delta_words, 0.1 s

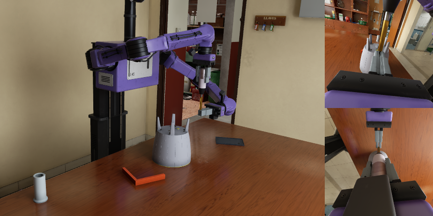R 201 260 1532, 0 100 0, 80 0 -60, 35. L 207 425 1538, -75 0 -66, -66 0 75, 3. Base. Camera 619, 1 26 97, 100 -4 0

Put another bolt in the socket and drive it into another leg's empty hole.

R down 6 tipaway 0 close 11 L up 2 tipaway 0 open 3
